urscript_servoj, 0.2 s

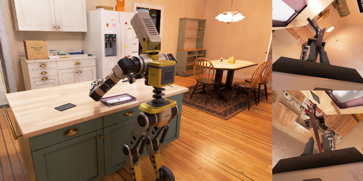R joints 42 44 -58 90 -33 52 36, 444 -49 200, 0 100 -6, -64 -5 -77, 27. L joints 36 28 -45 76 -46 61 38, 476 14 176, 0 -100 0, 64 -1 77, 14. Torso joints 416. Base. Camera -897 962 620, 72 -63 -30, -66 -76 2
servoj([0.7303, 0.7753, -1.0164, 1.5772, -0.5715, 0.9080, 0.6280]) # right
rq_move(193) # right
servoj([0.6258, 0.4931, -0.7808, 1.3279, -0.8043, 1.0617, 0.6705]) # left
rq_move(223) # left
set_torso([0.416])
set_base([0.000, 0.000, 0.0000])

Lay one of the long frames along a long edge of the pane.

servoj([0.7912, 0.9118, -1.0686, 1.6570, -0.6557, 0.9121, 0.7202]) # right
servoj([0.6508, 0.5451, -0.8122, 1.3511, -0.8322, 1.0566, 0.7396]) # left
rq_move(255) # left
set_base([0.000, 0.000, 0.0002])
